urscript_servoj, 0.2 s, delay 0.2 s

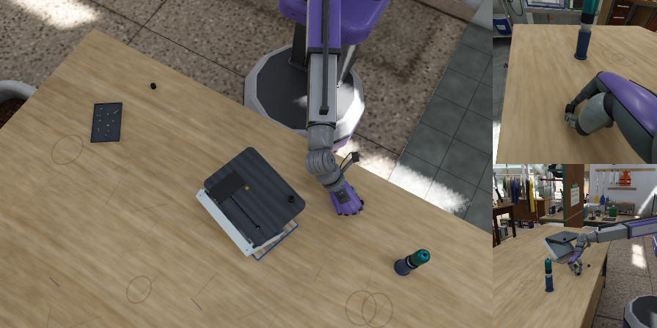R joints -28 82 190 41 -62 -25, 619 459 19, -40 28 -87, 64 76 -5, 0, tips 16 35 122, 16 64 123, 7 33 79, -9 30 71, -18 31 63. Torso joints 545. Base. Camera 1144 405 1300, -33 -22 -92, -52 85 -2
servoj([-0.4838, 1.4341, 0.190, 0.7098, -1.0786, -0.4343])
rq_move(255)
set_thumb([0.016, 0.035, 0.122])
set_index([0.016, 0.064, 0.123])
set_middle([0.007, 0.033, 0.079])
set_ring([-0.009, 0.030, 0.071])
set_little([-0.018, 0.031, 0.063])
set_torso([0.545])
set_base([0.000, 0.000, 0.0000])

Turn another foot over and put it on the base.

servoj([-0.4500, 1.4077, 0.205, 0.8351, -1.1439, -0.4372])
set_thumb([0.015, 0.039, 0.121])
set_index([0.016, 0.061, 0.123])
set_middle([0.007, 0.033, 0.078])
set_ring([-0.009, 0.030, 0.070])
set_little([-0.017, 0.031, 0.064])
